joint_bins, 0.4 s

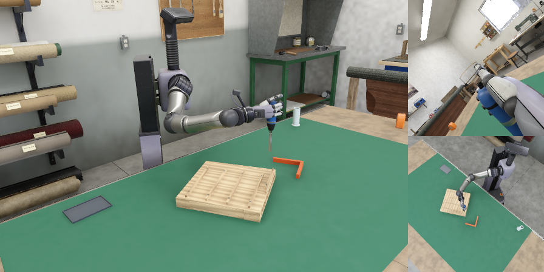R joints 141 117 67 75 -36 -46 22, 405 -588 314, 74 66 12, 66 -75 0, 0, tips 55 80 67, 19 50 79, 5 46 78, -11 46 76. Torso joints 685. Base. Camera -26 -1727 654, 12 92 -37, 99 -14 -4

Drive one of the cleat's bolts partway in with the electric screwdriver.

148 132 105 112 133 128 108 0 128 128 128 128 128 128 128 128 128 128 128 128 127 128 128 128
